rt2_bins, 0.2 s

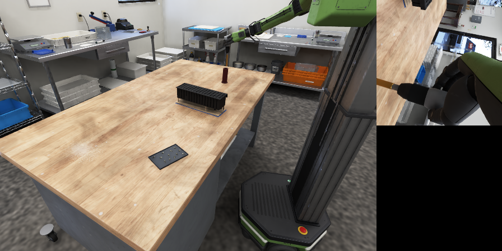R 447 -653 296, 69 -55 -47, 62 78 0, 26, tips 15 25 124, 24 67 126, 6 66 125, -10 43 56. Base. Camera 411 955 606, 17 -83 -54, -98 -20 0

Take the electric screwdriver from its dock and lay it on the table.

0 131 127 129 134 127 121 224 128 128 128 128 128 128 128 128 128 128 128 128 128 128 128
